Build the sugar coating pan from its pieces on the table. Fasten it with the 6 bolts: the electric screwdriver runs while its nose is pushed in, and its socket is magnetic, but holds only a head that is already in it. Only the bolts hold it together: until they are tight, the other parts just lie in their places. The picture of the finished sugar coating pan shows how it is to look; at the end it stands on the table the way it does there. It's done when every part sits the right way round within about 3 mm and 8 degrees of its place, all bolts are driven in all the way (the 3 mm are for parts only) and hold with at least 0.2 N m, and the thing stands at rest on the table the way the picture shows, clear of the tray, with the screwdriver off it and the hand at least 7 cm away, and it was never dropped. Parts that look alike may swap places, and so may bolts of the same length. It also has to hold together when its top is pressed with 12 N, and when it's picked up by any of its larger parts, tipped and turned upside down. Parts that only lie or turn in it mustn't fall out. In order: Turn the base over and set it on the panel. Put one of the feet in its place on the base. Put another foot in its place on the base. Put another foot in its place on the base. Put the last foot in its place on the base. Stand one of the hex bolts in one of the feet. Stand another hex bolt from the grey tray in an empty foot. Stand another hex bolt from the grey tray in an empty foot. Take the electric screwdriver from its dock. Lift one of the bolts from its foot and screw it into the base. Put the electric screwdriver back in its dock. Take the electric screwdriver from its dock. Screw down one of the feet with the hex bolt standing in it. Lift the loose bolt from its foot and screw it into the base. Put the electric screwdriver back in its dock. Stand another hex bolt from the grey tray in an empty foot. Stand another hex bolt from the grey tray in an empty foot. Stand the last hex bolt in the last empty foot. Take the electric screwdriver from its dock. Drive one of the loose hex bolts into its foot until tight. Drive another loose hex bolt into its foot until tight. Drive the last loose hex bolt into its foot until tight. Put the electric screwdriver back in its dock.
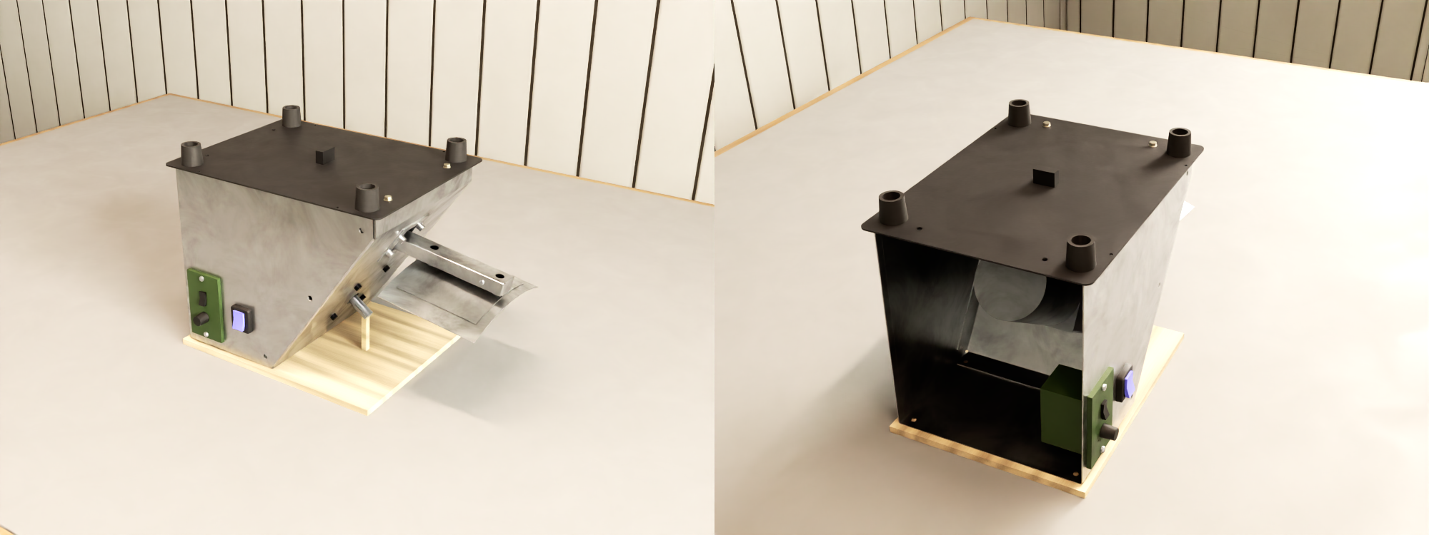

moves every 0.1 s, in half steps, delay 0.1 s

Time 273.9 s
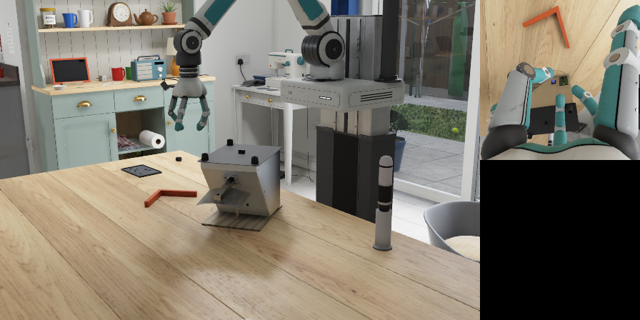C515 R460584687500600500600500505043t500470647i609465633m517524646r483524647l387463629e529455722

R480518597500524500500
R482520597502524501500
R481524596502526501500
R483528595502526501500
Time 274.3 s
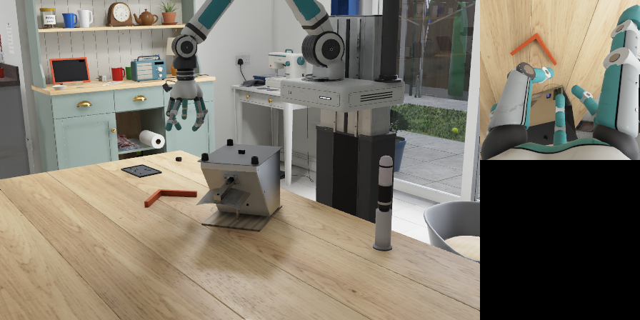C515 R455589710500600500599500484043t500470647i609465633m517524646r483524647l387463629e525455731

R483530595502526501500
R482530594502524501500
R480530593502524501500
R480530593500526500500
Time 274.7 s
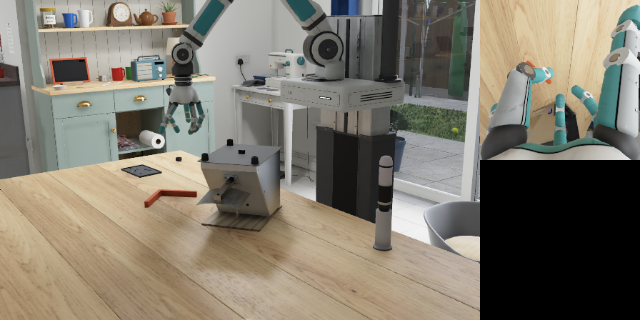C515 R451595728500600500595500468043t500470647i609465633m517524646r483524647l387463629e521457736

R481530591500526500500
R482532590502526501500
R482532590502524501500
R481532591502524501500
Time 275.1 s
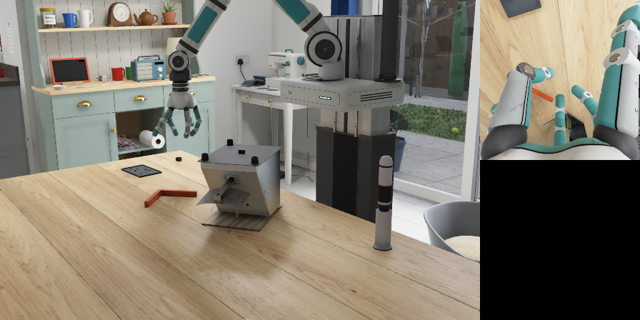C515 R447602747500600500586500450043t500470647i609465633m517524646r483524647l387463629e514462745

R480532590502524501500
R481532589502522501500
R481530589502520501500
R481528589502520501500
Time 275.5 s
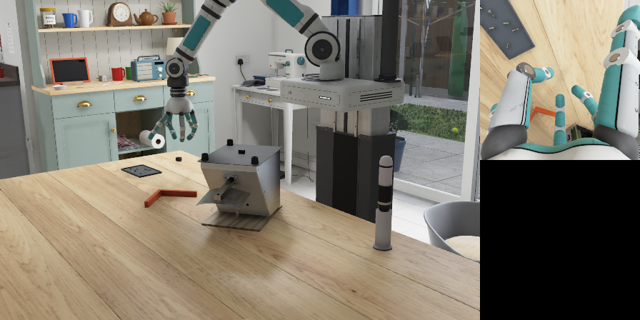C515 R442610767500600500577500436043t500470647i609465633m517524646r483524647l387463629e508468754

R481528591500520500500
R480530593500520500500
R480530593502518501500
R481530591502516501500
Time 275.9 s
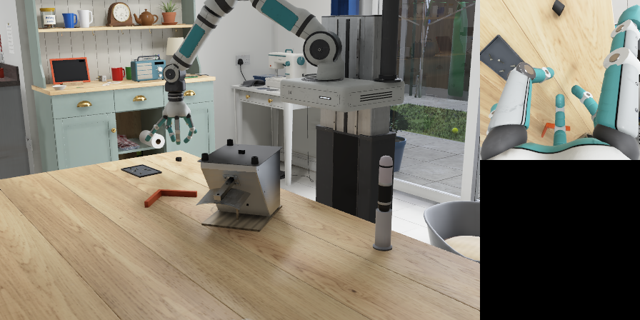C515 R437617787501600500566499425043t500470647i609465633m517524646r483524647l387463629e502477765

R482530587502514501500
R480530583502514501500
R484528566502510501500
R492526543502506501500
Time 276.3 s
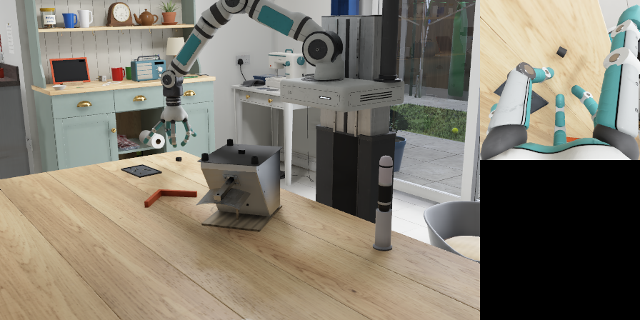C515 R433624806501600500557500418043t500470647i609465633m517524646r483524647l387463629e499488775

R497516522
R500508510
hold
R502500501
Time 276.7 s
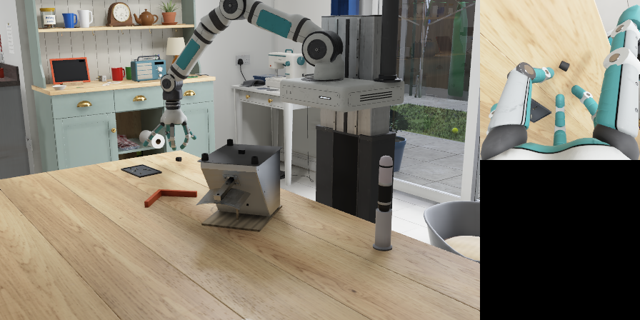C515 R432627810501600500556500417043t500470647i609465633m517524646r483524647l387463629e497493779

hold
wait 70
R503500499
R507510500500488500500
R513522502500474500500
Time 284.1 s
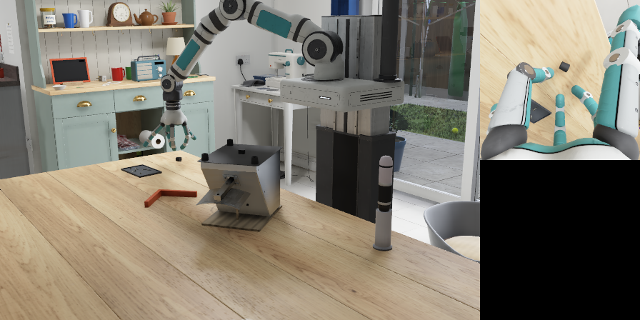C515 R432628811500600501557500418043t500470647i609465633m517524646r483524647l387463629e497494779

R519530504500466500500
R519532504500466500500
R516532501499476502500
R510530500
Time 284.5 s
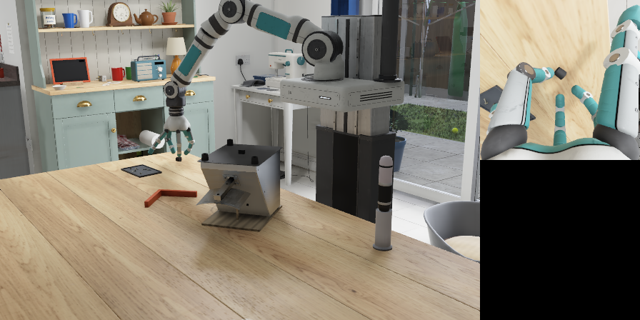C515 R435635811500600500575500434043t500470647i609465633m517524646r483524647l387463629e497496780

R507526500
R508524498
R512512496
R514500493
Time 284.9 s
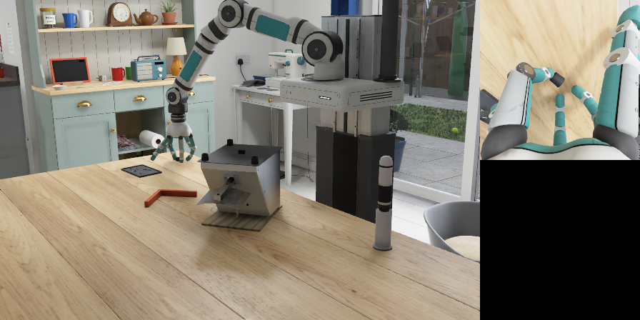C515 R436641811500600500576500435043t500470647i609465633m517524646r483524647l387463629e496500781

R516490491500500500500
R516486491
R516486491
R516486491
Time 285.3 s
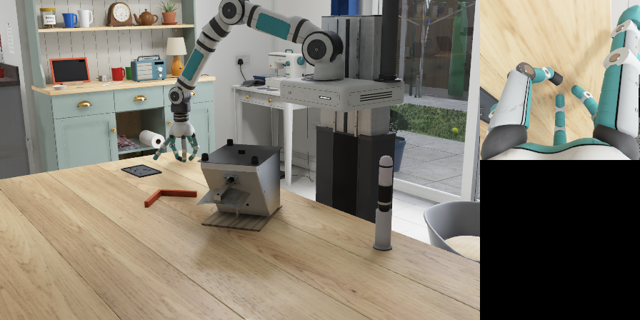C515 R439639809500600500576500435043t500470647i609465633m517524646r483524647l387463629e496498781

R514486493
R514484493
R506474495
R494462498
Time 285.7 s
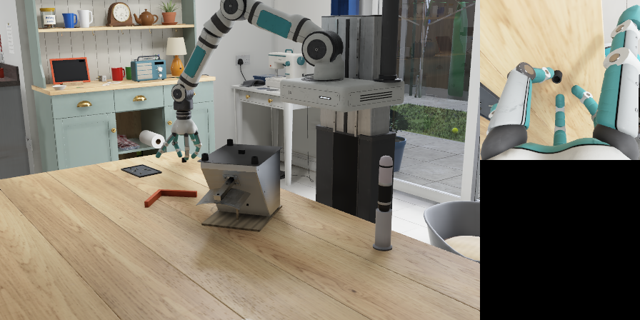C515 R442635808500600500576500435043t500470647i609465633m517524646r483524647l387463629e498492780

R486460500
R483466500
R487476501
R493486500
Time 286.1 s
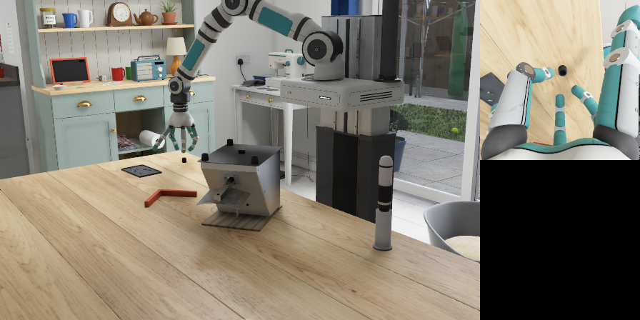C515 R439629808500600500576500435043t500470647i609465633m517524646r483524647l387463629e499490779

hold
R500496500
hold
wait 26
R503500499500504500500t500503500m499498500r501498500
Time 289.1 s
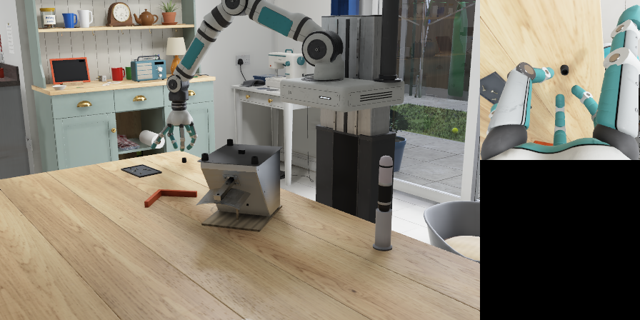C515 R438628808500600500576500435043t500470647i609465633m517524646r483524647l387463629e499489778

R509514501500514500500t500502499m500499500r500499500
R514528505500522500500t500505498i503499497m498497499r502497499l502501502
R514532507500522500500t500508497i499500500m496495498r504494498l504501504
R511530505500518500500t500508497i496501503m495494497r505494497l506502505
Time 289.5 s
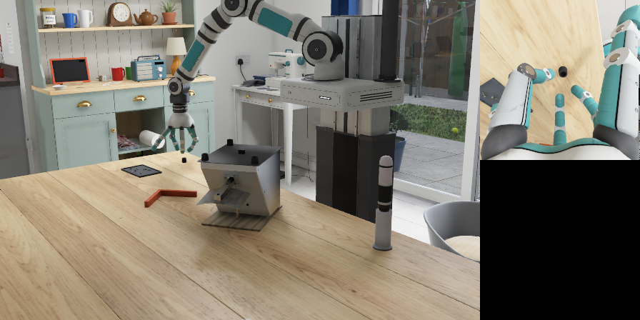C515 R439631808500600500570500428040t500473646i609465633m517523646r483523646l388463629e499491779

R506526502502510501500i495502504r504495498l506502505
R506522499t500504499i496501503m497496499r503497499l506502505
R503516499500500500500t500494503i507498495m502503502r498503502l494498495
R503512499i509497493m503504503l493498494
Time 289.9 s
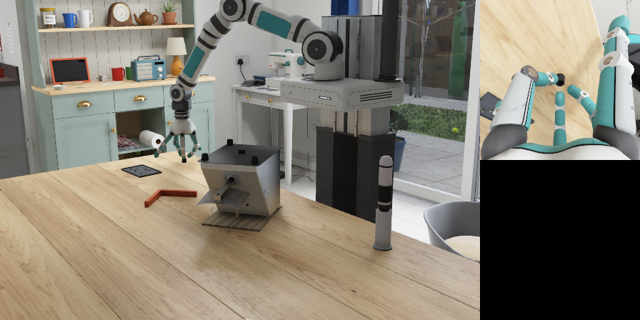C515 R440637809500600500564500423025t500481643i601467640m512517644r488517644l394466635e497495781

R503508499r497504502
R501504498i504499496
R501502498i504499496
Ri505499496
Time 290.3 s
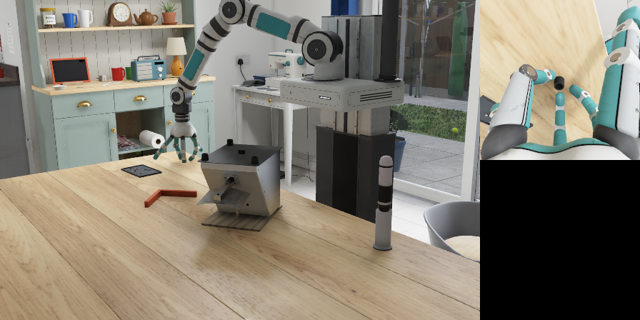C515 R440640809501600500564500423035t500475646i608465634m515521647r485521646l388464629e497497781

hold
R502498501t500504500m498497500r502498500
Rt500505500m497496500r502497500
Rm497496500r502496500
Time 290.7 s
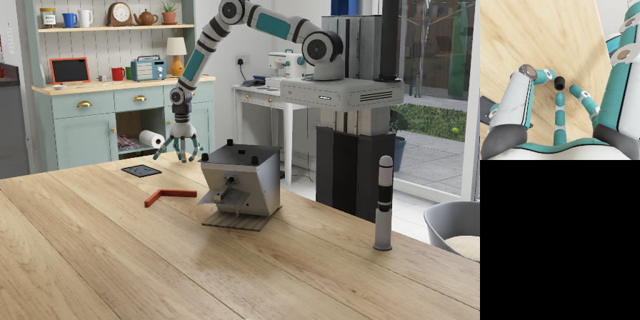C515 R440640809500600500564500423035t500475646i613464629m515521647r485521646l387464629e497497781

Rt500505500m497496500r502496500
Rt500505500m497496500r502496500
Rt500505500m497496500r503497500
Rt500505500m497495500r503496500
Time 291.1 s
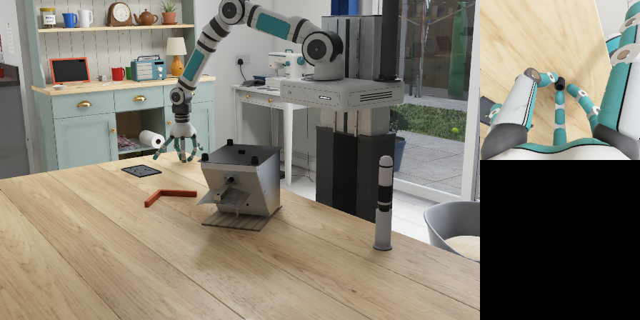C515 R440640809500600500564500423023t500481647i613464629m511516647r488516646l387464629e497497781

Rt500505500m497495500r503496500
Rt500503500m498497500r503496500
Rt500499500m500499499r502498500
Rt500504497i499500501m497496497r502498498l501500501
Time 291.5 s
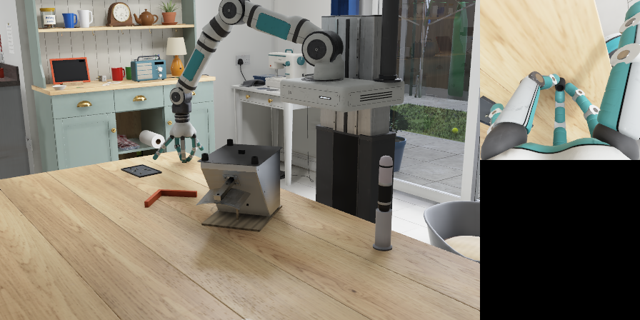C515 R440640809500600500564500423015t500485648i613464629m509513648r490513647l387464629e497497781

Rt500508495i496501503m495493495r503496496l504501504
R501494498t500511494i494502505m494492495r504494495l506502505
R501486498t500510495i494502505r504494496l506502505
R501476498i494502505l506502505
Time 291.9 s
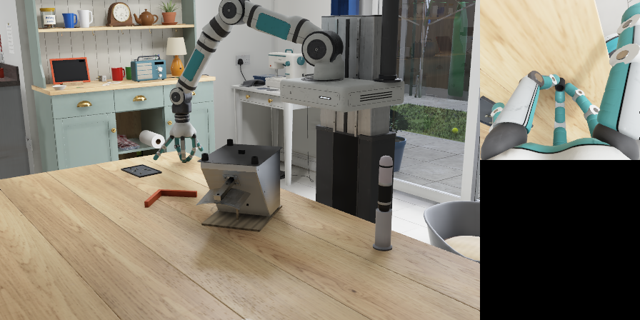C515 R440640809500600500564500423014t500486646i609465632m509512647r491513646l390464632e497497781

R501466498i494502505l506502505
R503470499i494502505l506502505
Ri494502504l506502504
Ri493502504l506502504
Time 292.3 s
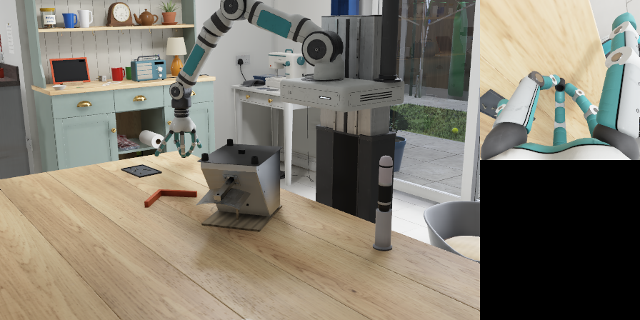C515 R440634809500600500564500423014t500486646i603467638m509512647r491512646l397467638e498493780

Rl506502504
Ri494502503l506502504
Ri494502503
Ri494502503l502501501
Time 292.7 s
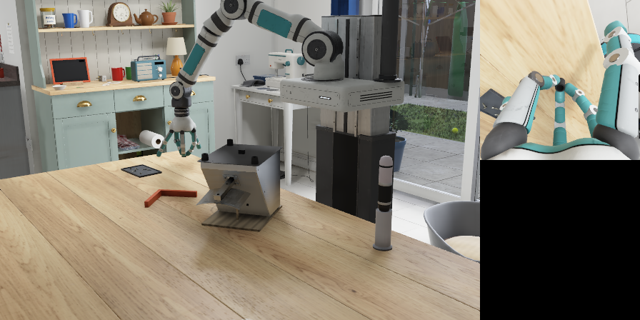C515 R440634809500600500564500423014t500486646i596469642m509512647r491512646l404469642e498493780

Ri495501502
hold
Rl501500500
Rl502500501
hold
Rl503501501
Rl502501501
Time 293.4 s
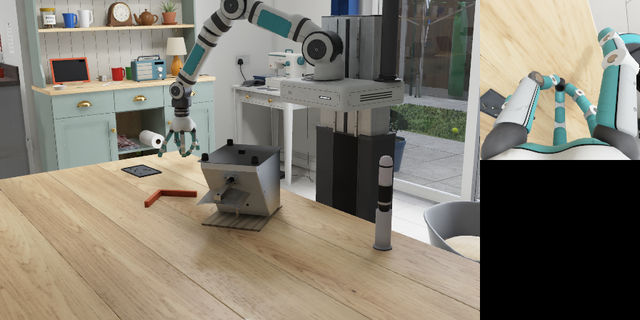C515 R440634809500600500564500423014t500486646i589471645m509512647r491512646l409470645e498493780

hold
Rl501501500
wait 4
Rr504495497
hold
hold
hold
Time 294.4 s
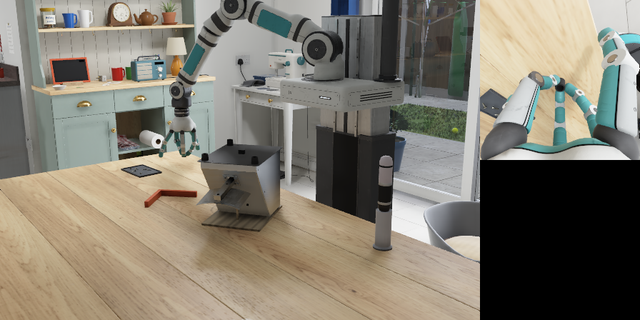C515 R440634809500600500564500423014t500486646i589471645m509512647r491513646l411471645e498493780

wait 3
Rm495492496
hold
hold
Rm495491495
hold
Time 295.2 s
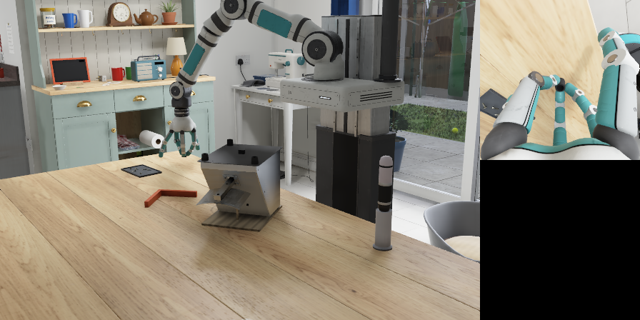C515 R440634809500600500564500423014t500486646i589471645m509512647r491513646l411471645e498493780

hold
R505484493
R507462486500498500500
R516450465500494500500
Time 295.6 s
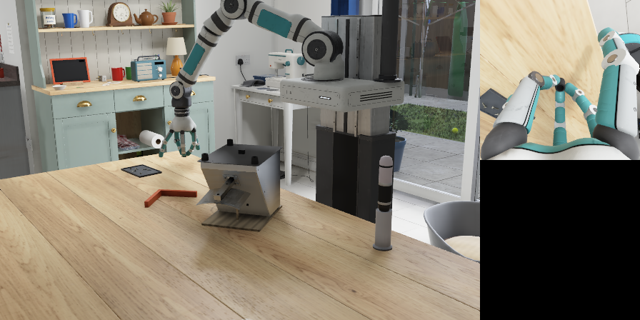C515 R441632808500600500564500423014t500486646i589471645m509512647r491513646l411471645e499490779

R528454441500490500500
R533460423500488500500
R535462420500484500500
R535464420500482500500
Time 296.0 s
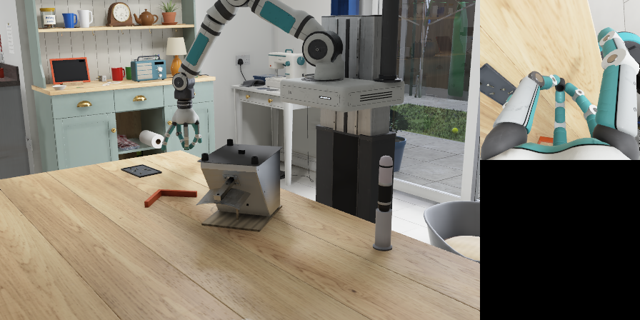C515 R445624797500600500568500427014t500486646i589471645m509512647r491513646l411471645e503481773

R534464419500480500500
R535462417498480499500
R536460418498478499500
R536460418498478499500
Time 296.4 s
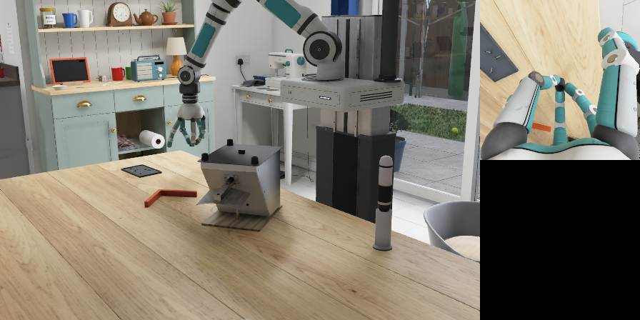C515 R453615778500600501579500439014t500486646i589471645m509512647r491513646l411471645e510467760

R539460418498476499500
R539462418500474500500
R538462419500474500500
R538462419498474499500
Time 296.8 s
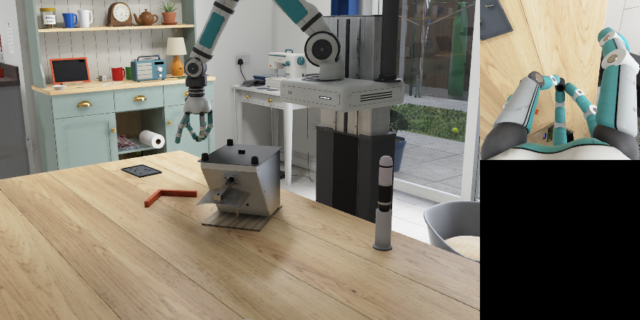C515 R460608762500600501588501453014t500486646i589471645m509512647r491513646l411471645e516461753

R538464419498474499500
R542464420498472499500m494492495
R546464422498472499500
R546462422498472499500
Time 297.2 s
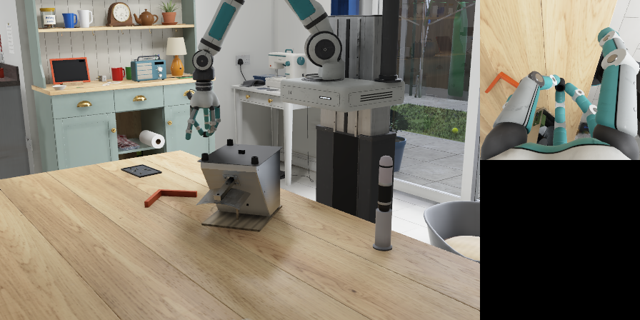C515 R468600744500600501596500472014t500486646i589471645m509512647r491513646l411471645e526453744

R546462422498472499500t500508496
R546462422497472501500
R546462422498472499500
R545462424498472499500
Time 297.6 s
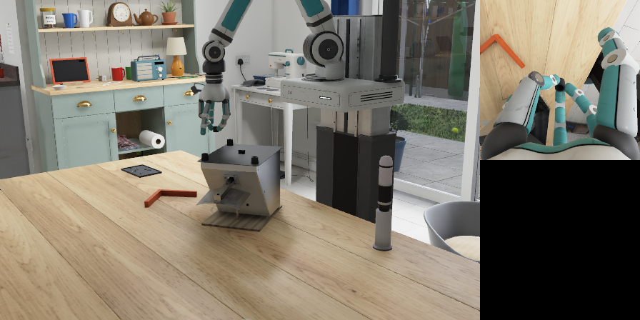C515 R480591725499600501600501495014t500486647i589471645m509512647r491513646l411471645e541447737

R543462426498474499500
R548468426498474499500
R552478424498474499500
R555488423498474499500
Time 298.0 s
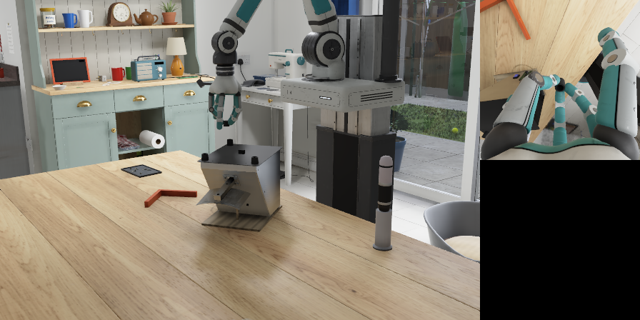C515 R488585710500600501599500513014t500486647i589471645m509512647r491513646l411471645e550445735

R556494425498474499500
R556498425498476499500
R556500425498478499500
R558500426498478499500
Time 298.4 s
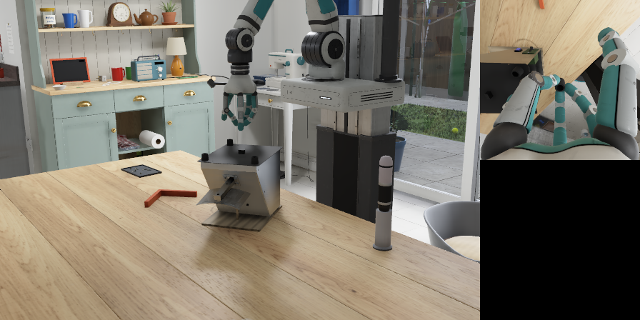C515 R500583694499600501595500532014t500486647i589471645m509512647r491513646l411471645e555444733

R558500426498480499500r503494497
R558500426498482499500
R559498424497482498500
R558500426497484498500r504495497
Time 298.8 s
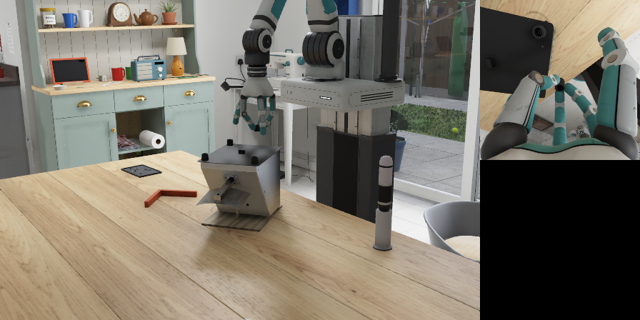C515 R513583677499600501589501546014t500486647i589471645m508512647r490512646l411471645e557444728

R553506432498486499500t500509495
R538516451498490499500
R520528475
R506528492
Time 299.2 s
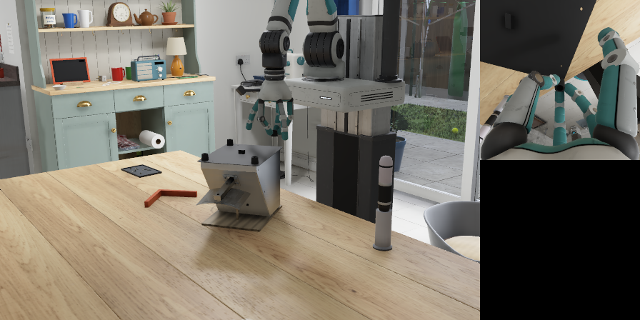C515 R525586662499600500583501556013t500486646i589471645m508512647r490512646l411471645e557446720

R501516498498500499500m496491495
R500504500
R502502501
Rm495492495
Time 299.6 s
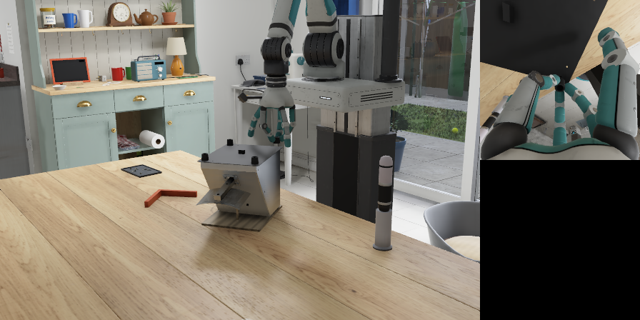C515 R525589661500600500583500556013t500486646i589471645m509512647r490512646l411471645e556447718

hold
hold
hold
hold
Rr504495497
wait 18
R499502504
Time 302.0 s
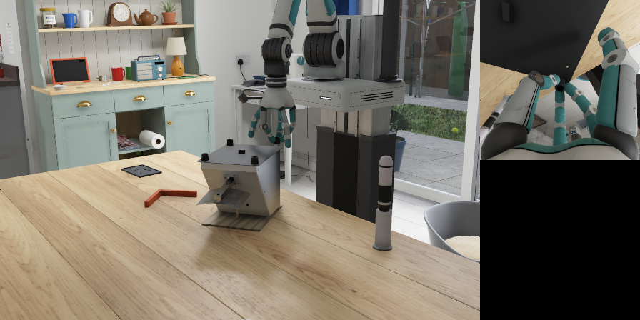C515 R525590661500600500583500556013t500486646i589471645m509512647r491513646l411471645e556447717

R498512506m494492495
R497516508
R498514506
R501508503
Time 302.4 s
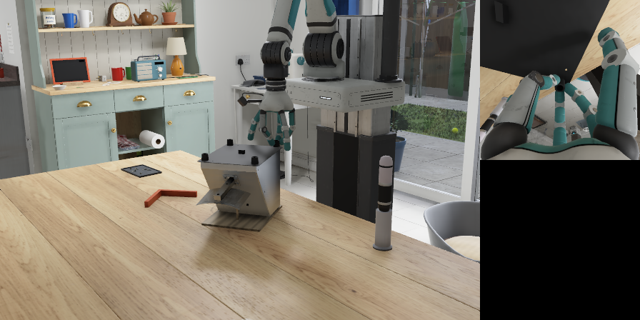C515 R525592662500600500583500556013t500486646i589471645m508512647r490513646l411471645e554448716

hold
Rt500505497m497495497r502497498
Rt500501500m500499500r500499500
Rt500499500m500501500r500501500
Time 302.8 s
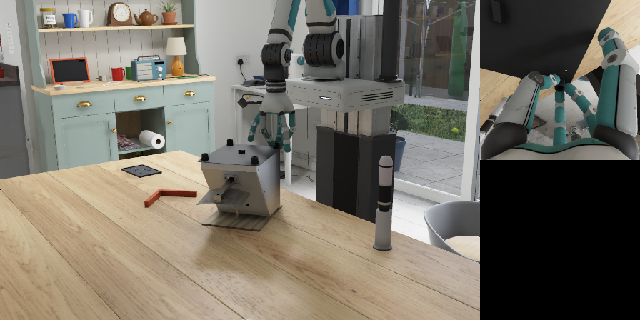C515 R525593662500600500583500556014t500486647i589471645m508512647r490513646l411471645e554448715

Rm501501500r500501500
Rt500499500r500501500
Rm501501500r499501500
Rt500495500i502500499m503504500r497504500l498499499
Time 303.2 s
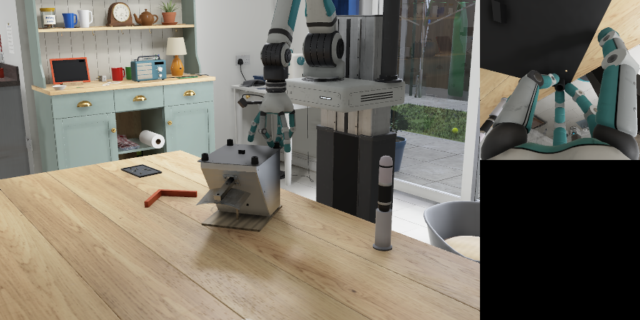C515 R525593662500600500583500556017t500484647i589471645m509513647r490514647l411471645e554448715

Rt500490499i511497494m505507499r495507500l489496494
Ri513496492l487495492
Rt500495500i517495490r498504500l484495490
Ri512496492l486495490
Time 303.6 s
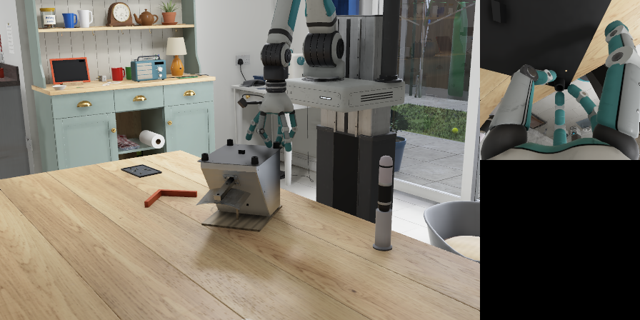C515 R525593662500600500583500556032t500475646i598468639m513519646r485520646l401468639e554448715

Ri508497494l489497492
Ri506498495l494498495
Ri505498496
hold
